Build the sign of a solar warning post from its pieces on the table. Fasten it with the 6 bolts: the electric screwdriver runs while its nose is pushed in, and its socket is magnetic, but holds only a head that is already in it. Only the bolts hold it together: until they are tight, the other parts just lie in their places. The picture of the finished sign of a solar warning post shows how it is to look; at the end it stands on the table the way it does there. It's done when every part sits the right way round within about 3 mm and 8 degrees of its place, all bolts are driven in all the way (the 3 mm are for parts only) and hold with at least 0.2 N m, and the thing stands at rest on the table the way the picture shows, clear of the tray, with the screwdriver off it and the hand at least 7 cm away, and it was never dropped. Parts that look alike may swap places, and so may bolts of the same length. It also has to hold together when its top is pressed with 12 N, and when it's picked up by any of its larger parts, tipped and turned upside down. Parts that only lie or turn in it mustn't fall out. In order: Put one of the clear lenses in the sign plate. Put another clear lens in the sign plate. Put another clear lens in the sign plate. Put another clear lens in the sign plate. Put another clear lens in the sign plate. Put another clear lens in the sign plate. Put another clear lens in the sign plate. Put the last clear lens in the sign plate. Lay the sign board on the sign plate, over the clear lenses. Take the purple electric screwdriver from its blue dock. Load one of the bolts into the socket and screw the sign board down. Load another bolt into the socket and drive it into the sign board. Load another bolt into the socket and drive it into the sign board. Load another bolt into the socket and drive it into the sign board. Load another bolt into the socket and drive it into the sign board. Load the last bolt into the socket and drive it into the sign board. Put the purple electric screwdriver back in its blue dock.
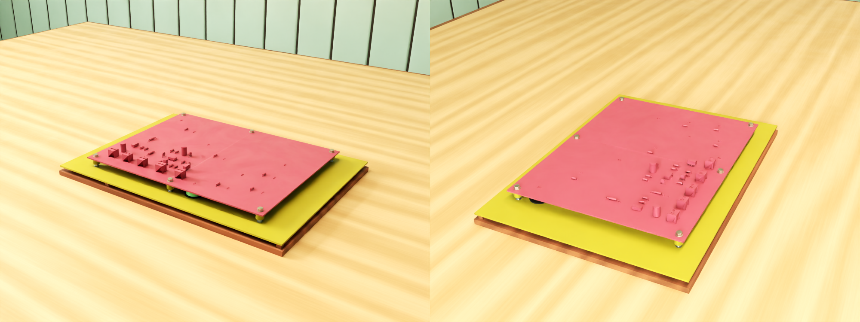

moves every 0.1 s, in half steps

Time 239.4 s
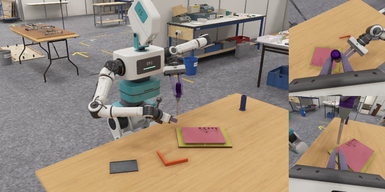C522 R543700640561553559569500428009e429667618 L548658642514583446403500475032e598596724

R505506472481500519500 L546506509500488500500
R520514478477500524500 L572518511500486500500
R526518486477500526505 L590522515500482500500
R529520487477500524500 L599524520501478502500
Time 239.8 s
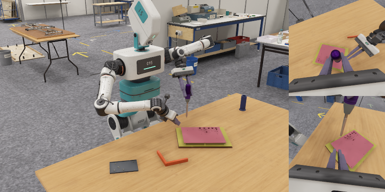C522 R548703636550572548569501428009e438662613 L565662645520583448407500463032e603600732

R528518485475500525514 L601526523503478501500
R527518483475500525500 L602524520502478499500
R529518482475500525515 L601522519499478498500
R529516482475500525500 L597524520499478498500e515518544
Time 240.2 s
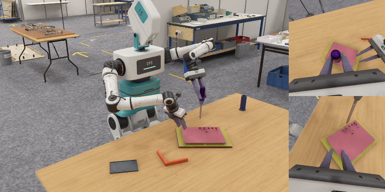C522 R554707632534588533570500428035e455656612 L588668649529583453414500448032e609606743

R527514483477500524500e577466504 L595524521500478500500
R525514484477500524500 L596524519499478498500
R526514481475500525500 L594528515499478498500
R526514481475500525500 L585536514499480498500
